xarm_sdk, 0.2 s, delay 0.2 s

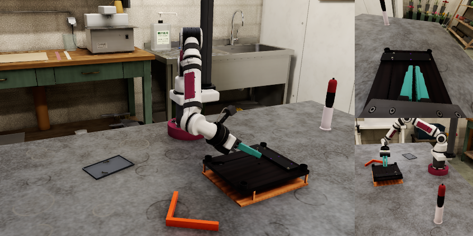R 442 31 94, 7 85 -52, 100 -6 3, 6. Camera 1182 -538 537, -87 36 -34, 38 92 0
arm.set_servo_cartesian([441.8, 30.6, 94.3, 176.8, -58.7, 89.3])
arm.set_gripper_position(63)

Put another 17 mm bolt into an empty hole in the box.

arm.set_servo_cartesian([439.7, 110.6, 96.4, 173.3, -70.3, 115.9])
arm.set_gripper_position(2)
